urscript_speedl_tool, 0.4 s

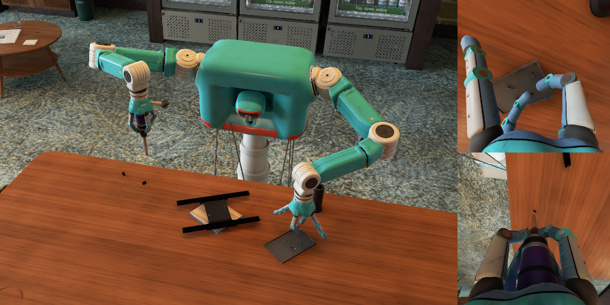R -293 896 1396, 1 100 2, -81 2 -58, 23, tips 0 -15 122, 18 0 122, 0 21 122, -18 0 122. L 246 1113 1133, 0 100 1, 60 -1 80, 15, tips 0 15 111, 93 0 112, 0 -14 111, -93 0 111. Base. Camera 1156, 0 58 81, 100 -1 0

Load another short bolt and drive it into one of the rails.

speedl(in_tool([0.000, 0.000, 0.000, 0.00, 0.00, 0.00]), a=5) # right
rq_move(240) # right
set_thumb([0.000, 0.000, 0.000]) # right
set_index([0.000, 0.000, 0.000]) # right
set_middle([0.000, 0.000, 0.000]) # right
set_ring([0.000, 0.000, 0.000]) # right
speedl(in_tool([0.004, 0.004, 0.050, -0.24, -0.03, 0.05]), a=5) # left
rq_move(255) # left
set_thumb([0.000, -0.022, -0.015]) # left
set_index([-0.011, 0.000, 0.011]) # left
set_middle([0.000, 0.035, -0.023]) # left
set_ring([0.014, 0.000, 0.011]) # left
set_base([0.000, 0.000, 0.000])
